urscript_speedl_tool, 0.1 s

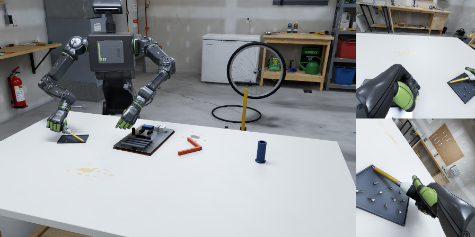R -643 691 1528, -23 95 -20, -5 -22 -97, 0, tips 64 98 77, 21 32 76, 6 29 65, -11 31 68, -27 38 70. L -309 619 1486, -62 77 14, 10 -10 99, 0, tips 21 -44 80, 17 -47 124, 6 -44 74, -10 -40 66, -22 -38 60. Base. Camera 1476, 0 36 93, 100 0 0

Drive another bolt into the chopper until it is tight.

speedl(in_tool([0.006, -0.017, 0.006, 0.32, 0.02, 0.10]), a=5) # right
rq_move(254) # right
set_thumb([0.000, 0.000, 0.000]) # right
set_index([0.000, 0.000, 0.000]) # right
set_middle([0.000, 0.000, 0.000]) # right
set_ring([0.000, 0.000, 0.000]) # right
set_little([0.000, 0.000, 0.000]) # right
speedl(in_tool([0.000, 0.000, 0.000, 0.00, 0.00, 0.00]), a=5) # left
rq_move(255) # left
set_thumb([0.000, 0.000, 0.000]) # left
set_index([0.000, 0.000, 0.000]) # left
set_middle([0.000, 0.000, 0.000]) # left
set_ring([0.000, 0.000, 0.000]) # left
set_little([0.000, 0.000, 0.000]) # left
set_base([0.000, 0.000, 0.00])
